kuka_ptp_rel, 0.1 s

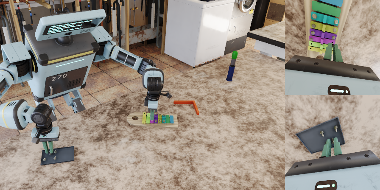R joints 101 54 -71 106 -102 94 82, 506 -291 34, 0 0 -100, -54 -84 0, 10. L joints 102 33 -60 78 69 -103 86, 612 248 55, 0 0 -100, 75 -67 0, 7. Torso joints 322. Base. Camera 1482 -536 915, -66 54 -53, 62 78 3

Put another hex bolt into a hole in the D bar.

R: PTP_REL {A1 -0.03, A2 -0.13, A3 -0.04, A4 -0.13, A5 -0.08, A6 -0.04, A7 0.00}
L: PTP_REL {A1 -0.03, A2 -0.01, A3 -0.01, A4 -0.04, A5 -0.02, A6 0.05, A7 -0.03}
L: GRIP(0.1)
